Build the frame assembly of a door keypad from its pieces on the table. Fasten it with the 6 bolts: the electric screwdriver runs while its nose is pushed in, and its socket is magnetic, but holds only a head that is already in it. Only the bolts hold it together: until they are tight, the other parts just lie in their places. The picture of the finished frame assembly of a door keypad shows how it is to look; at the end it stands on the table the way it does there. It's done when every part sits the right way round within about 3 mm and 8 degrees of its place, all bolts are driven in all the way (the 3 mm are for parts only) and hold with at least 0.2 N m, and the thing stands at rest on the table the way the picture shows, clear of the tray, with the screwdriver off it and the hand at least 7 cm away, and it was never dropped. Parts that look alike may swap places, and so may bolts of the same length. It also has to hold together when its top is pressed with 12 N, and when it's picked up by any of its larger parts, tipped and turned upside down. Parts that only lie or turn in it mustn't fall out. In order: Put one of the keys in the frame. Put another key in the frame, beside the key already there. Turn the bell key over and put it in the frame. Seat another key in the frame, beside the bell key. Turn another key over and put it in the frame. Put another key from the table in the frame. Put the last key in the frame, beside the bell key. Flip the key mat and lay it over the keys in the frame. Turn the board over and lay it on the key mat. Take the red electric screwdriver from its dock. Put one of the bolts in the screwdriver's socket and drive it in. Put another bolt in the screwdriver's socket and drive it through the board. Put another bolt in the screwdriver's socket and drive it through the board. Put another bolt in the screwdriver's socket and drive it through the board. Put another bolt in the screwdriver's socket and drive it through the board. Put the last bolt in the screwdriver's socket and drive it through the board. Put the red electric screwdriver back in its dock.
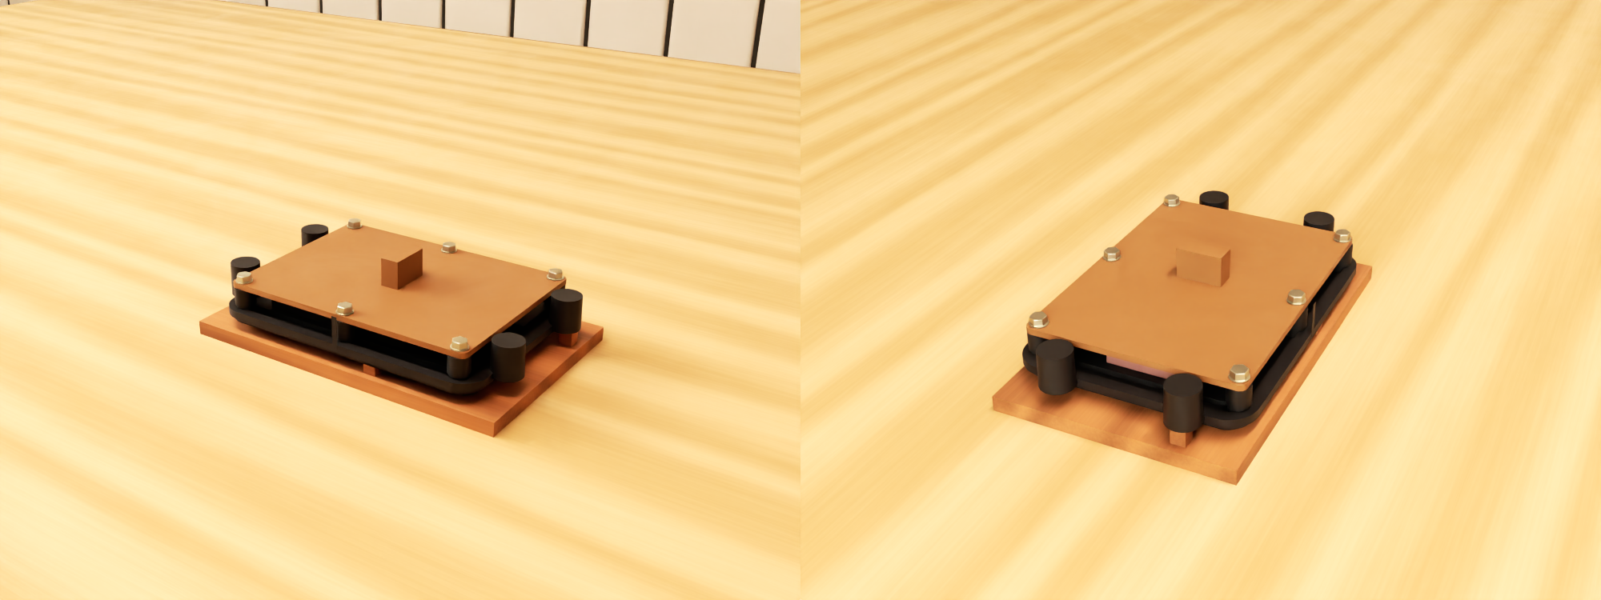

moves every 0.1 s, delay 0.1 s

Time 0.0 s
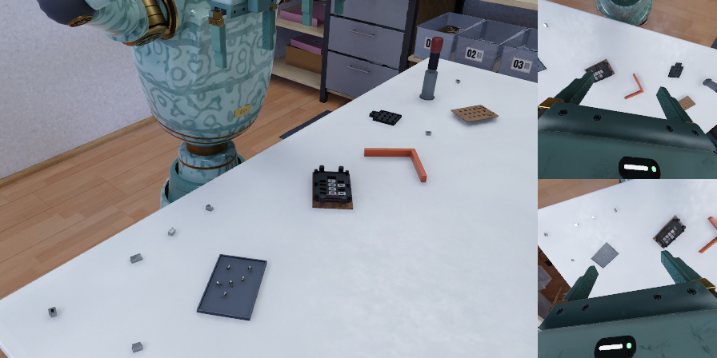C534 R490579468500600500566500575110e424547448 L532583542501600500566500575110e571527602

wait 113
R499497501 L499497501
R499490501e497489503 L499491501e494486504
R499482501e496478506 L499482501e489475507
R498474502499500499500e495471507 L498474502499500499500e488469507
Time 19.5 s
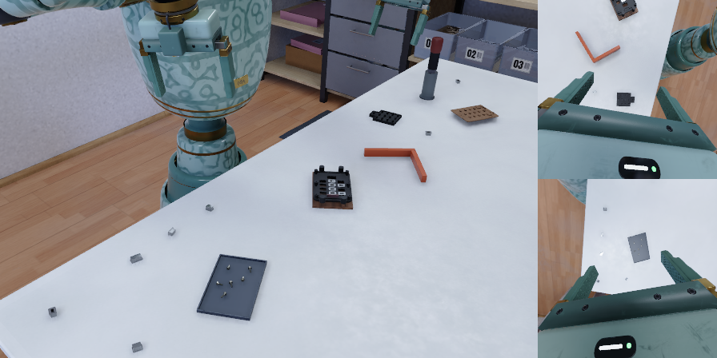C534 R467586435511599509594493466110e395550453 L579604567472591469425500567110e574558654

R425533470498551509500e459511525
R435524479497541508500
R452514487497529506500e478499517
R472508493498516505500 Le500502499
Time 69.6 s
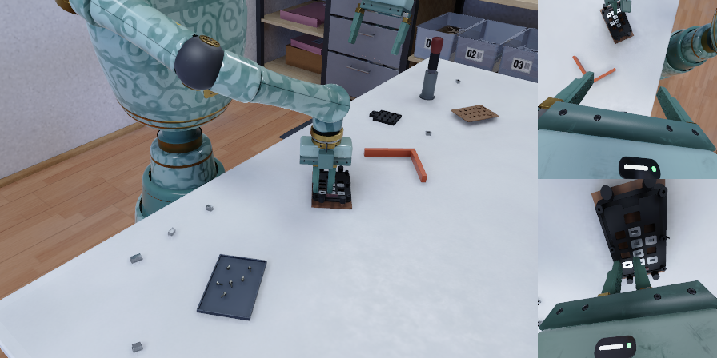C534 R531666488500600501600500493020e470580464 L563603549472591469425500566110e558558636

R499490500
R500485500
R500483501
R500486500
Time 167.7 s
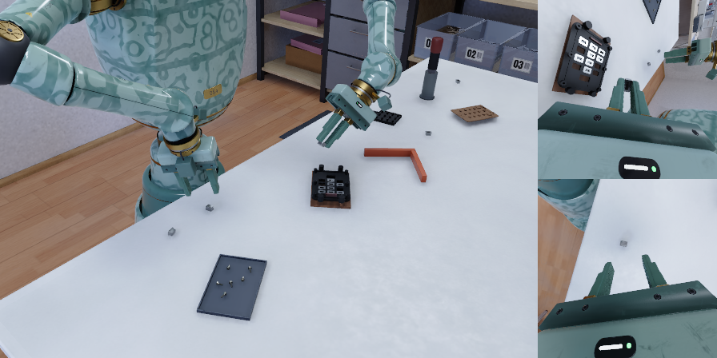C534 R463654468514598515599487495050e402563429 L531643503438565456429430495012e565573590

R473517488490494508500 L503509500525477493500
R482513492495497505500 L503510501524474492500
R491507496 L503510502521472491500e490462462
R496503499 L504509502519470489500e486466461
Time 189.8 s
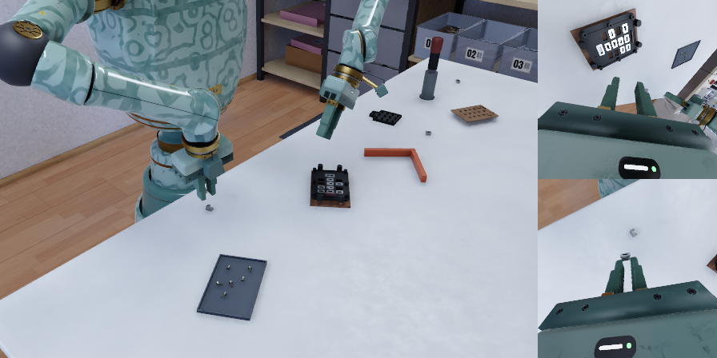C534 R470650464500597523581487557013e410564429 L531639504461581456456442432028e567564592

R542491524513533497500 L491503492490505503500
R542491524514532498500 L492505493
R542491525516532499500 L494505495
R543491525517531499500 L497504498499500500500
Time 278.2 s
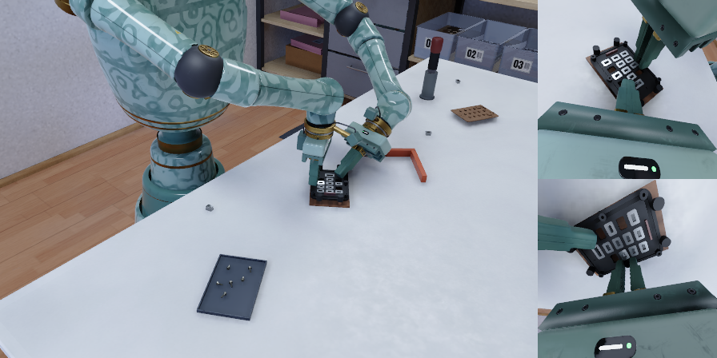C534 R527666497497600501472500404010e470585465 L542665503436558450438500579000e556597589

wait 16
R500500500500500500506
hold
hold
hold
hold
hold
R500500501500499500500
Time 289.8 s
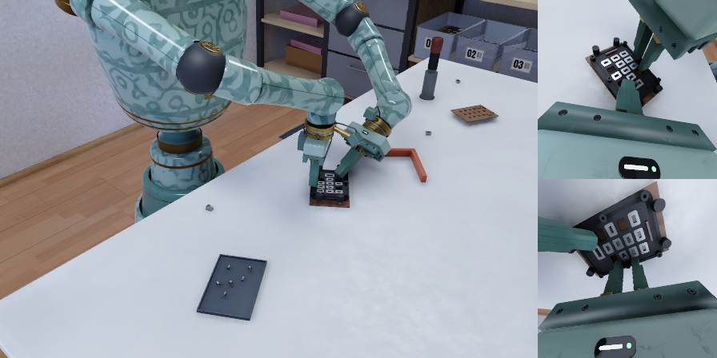C534 R528666497497600501473500404016e471584465 L542665503436558450438500579000e556597590

hold
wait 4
R500500500500500500497
hold
hold
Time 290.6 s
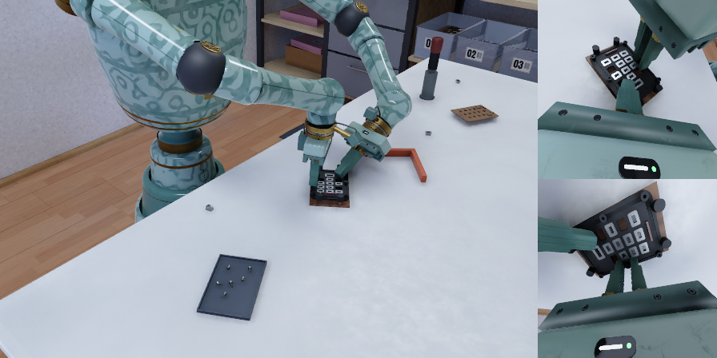C534 R528666497497600501473500404012e471583465 L542665503436559450438500579000e556597590

hold
R500500500500500500497
hold
hold
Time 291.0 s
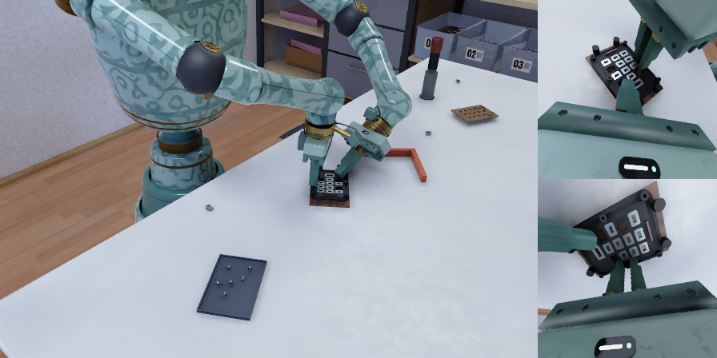C534 R528666497496600501473500404011e471583466 L542665503436559450438500579000e556597590

hold
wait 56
R500500500500500499508
hold
hold
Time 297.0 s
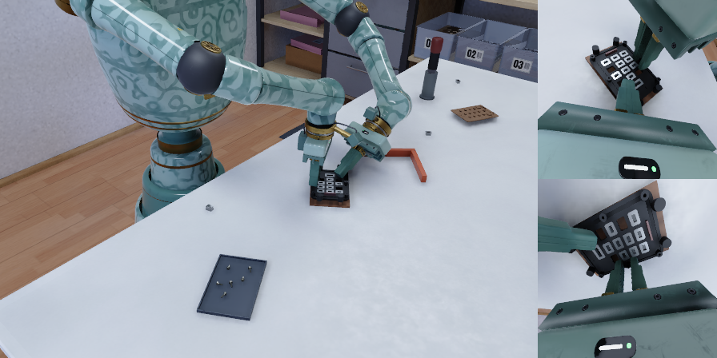C534 R528666497497600501473500404019e470584465 L542665503436559450438500579000e556597590

R500499500
R500498500
R500495500
R500493500499500499500
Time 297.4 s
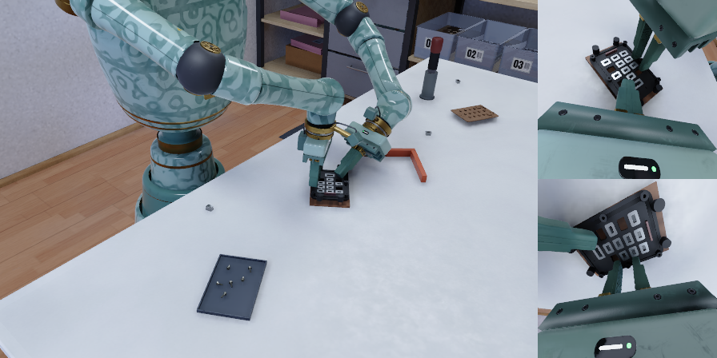C534 R528666497497600501473500404019e470583465 L542665503436559450438500579000e556597590

R501493500497501497500
R501493499496503494500
R502495499495504490500
R503497499493505487500 L499500500
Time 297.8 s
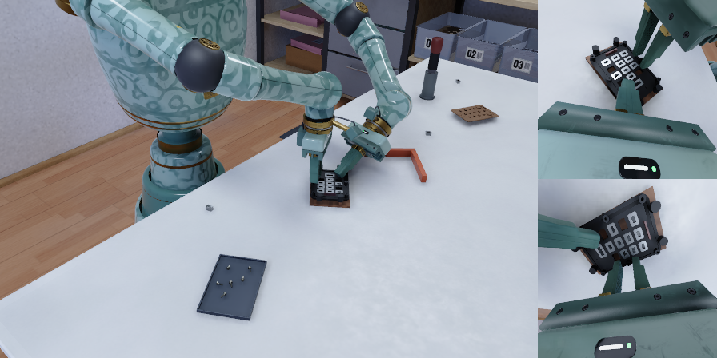C534 R528663497502600498471498404019e470581463 L542665503436559450438500579000e556597590

R504498500492506484500
R504498499492507483500e496498494
R503498499493506483500
R503498499493506482500e501494499
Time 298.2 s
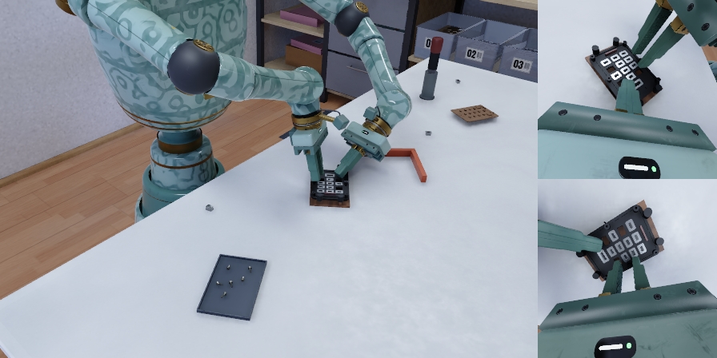C534 R529662497520597487463495407019e468581460 L542665503436559450438500579000e556597590

R503499499493506482500
R504499500494506483500e513483509
R503501500495505486500e524468519
R502501499496504489500e528463527
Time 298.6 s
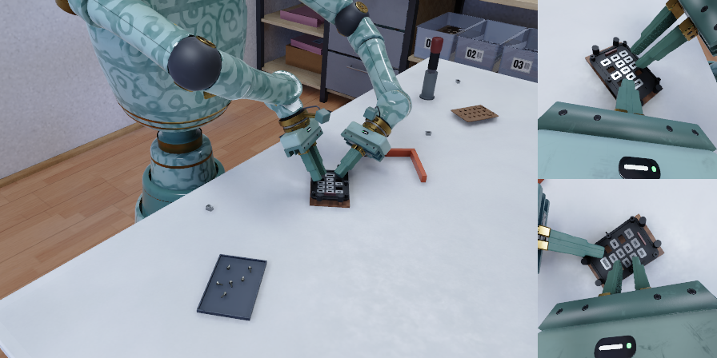C534 R531662497545586474453498412019e470577461 L542665503436559450438500579000e556597590

R501502499498503493500e520476524
R500503499e511488516
R500503499500501499500
R500502500
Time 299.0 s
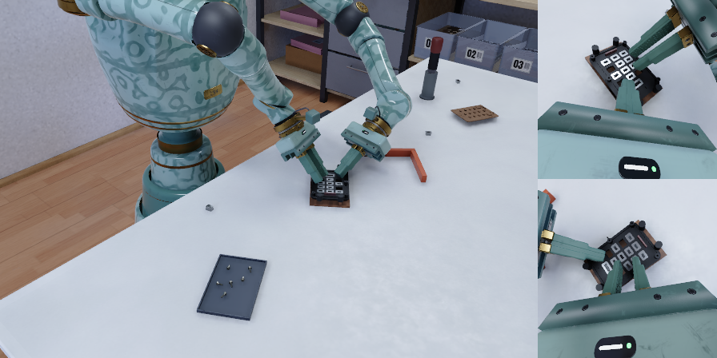C534 R532663496553579469450500414019e478567470 L542665503436559450438500579000e556597590

hold
hold
hold
hold
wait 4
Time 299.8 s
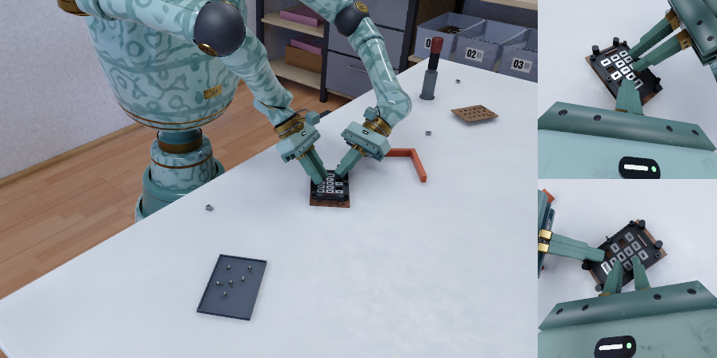C534 R532664496553579469449500414019e478567471 L542665503436559450438500579000e556597590

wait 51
R499501500
R499502499
Re502499503
R500502500
R500502500
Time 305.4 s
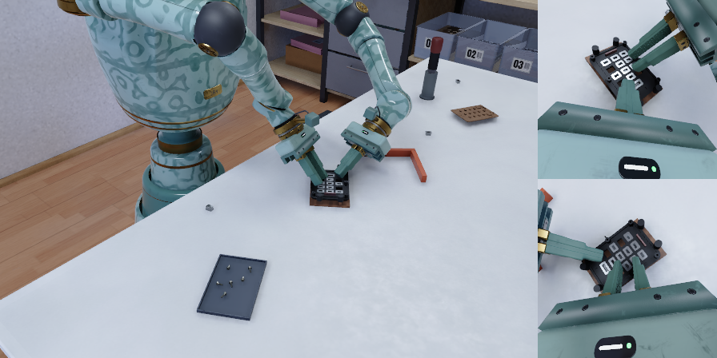C534 R532664496553579469449500414019e479567471 L542665503436559450438500579000e556597590

R499502500
R500501500
R500500500
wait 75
L500499500
hold
L499498500
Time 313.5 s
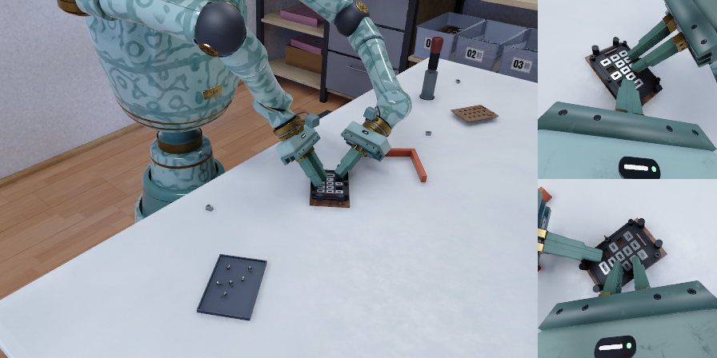C534 R532665496553579469449500414019e479567471 L542665503436559450438500579000e556597590

L499497500
hold
hold
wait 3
R499500500499500500497
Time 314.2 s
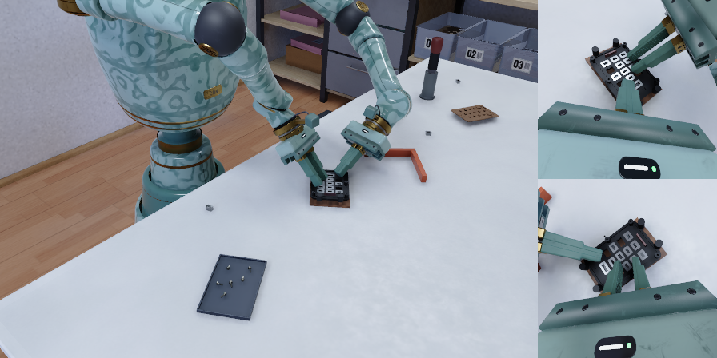C534 R532665496553579469449500414019e479567471 L542664503436559450438500579000e556597590

hold
R500500500500500500500
hold
R500499500500500500494
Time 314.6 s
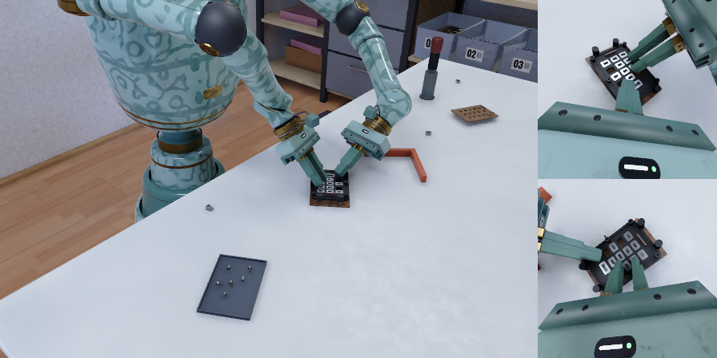C534 R532665496553578468449500414016e479567472 L542664503436559450438500579000e556597590

hold
R500501500
R500501500
hold
R500500500
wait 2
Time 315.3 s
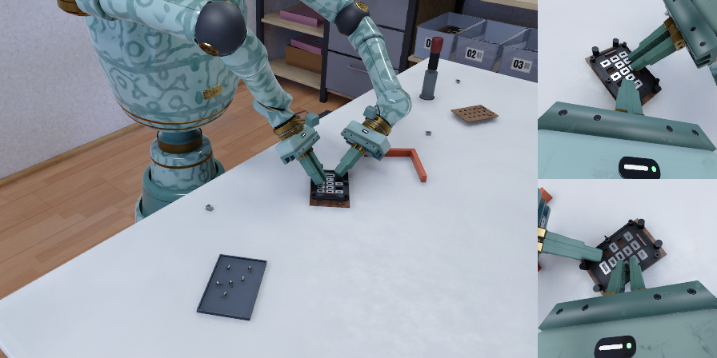C534 R532664496553578468449500414009e479567472 L542664503436559450438500579000e556597590

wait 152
R500500500500500500511
R500499500 L500498501
R499498500 L501497501
R499495500 L502494502
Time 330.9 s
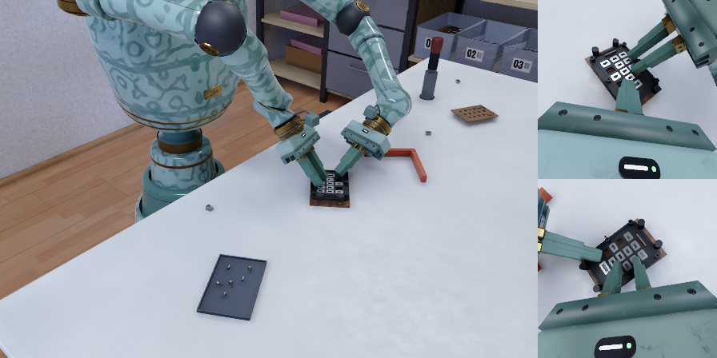C534 R532664496553578468449500414020e479567471 L542664503436559450438500579000e556597590

R499493500500501500500 L502491502
R500493500501505501500 L504489504
R501495499503508502500 L506488505
R501497499504512503500 L508488506
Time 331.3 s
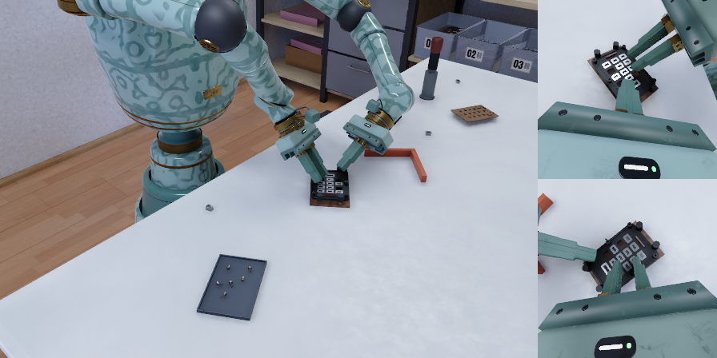C534 R532662496551579467445500416020e479565471 L543660504436559450438500579000e557595592

R500499499505516504500 L509490507
R500499500505518504500 L507493506
R499500500504519505500 L505495504
R499500499503519504500 L502497502
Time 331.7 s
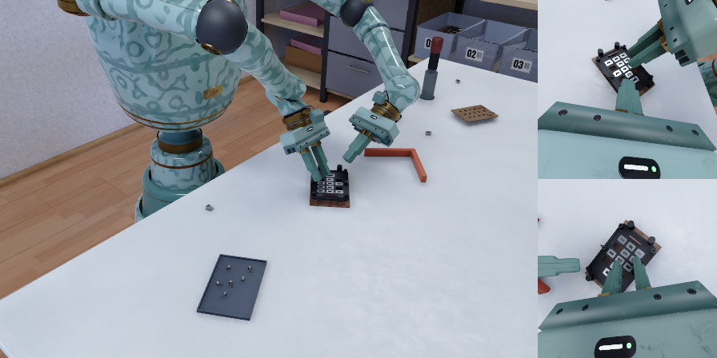C534 R532661495538584462427502431020e479567472 L547657507436559450438500579000e559592595

R500501499503519504500
R500502498503516503500
R500502499501512502500
R499503500500508501500
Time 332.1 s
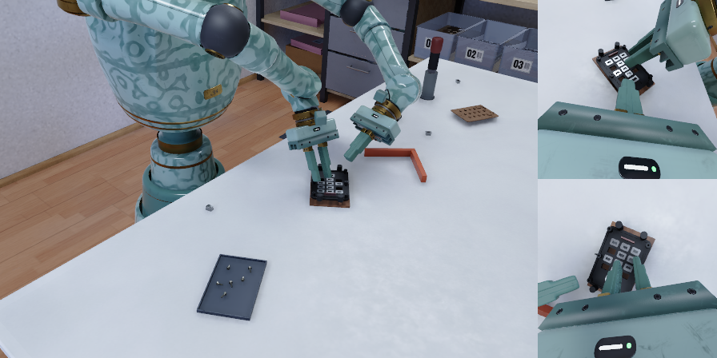C534 R532662494524588458413500450020e480570475 L547656507436559450438500579000e559592595

R499504501500504501500
R500503500
R500502500
R500501500
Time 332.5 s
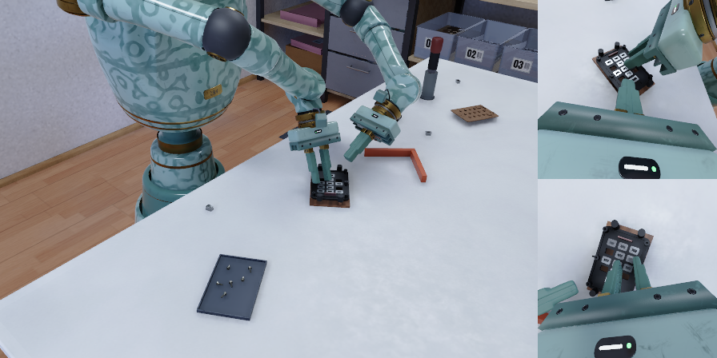C534 R532664494519588457410499457020e481572477 L547656507436559450438500579000e559592595

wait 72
R500500500
hold
R500501500
hold
R499501501
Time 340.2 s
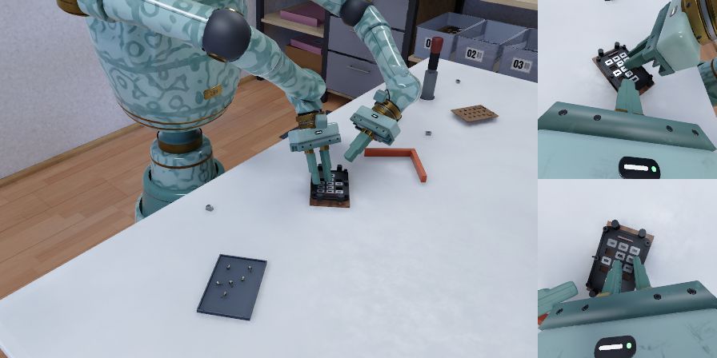C534 R532664494520588457410499457020e481572477 L547656507436559450438500579000e559592595

R499502501
R499502501
R499499500
hold
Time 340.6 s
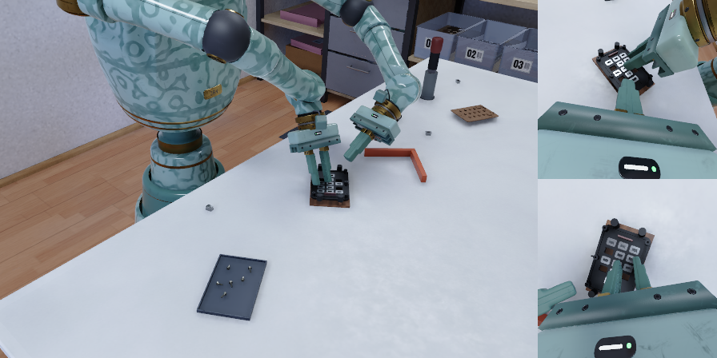C534 R532665495520588457410499457020e480573478 L547656507436559450438500579000e559592595

R500499500
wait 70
R499500501
R499501501
R499501500
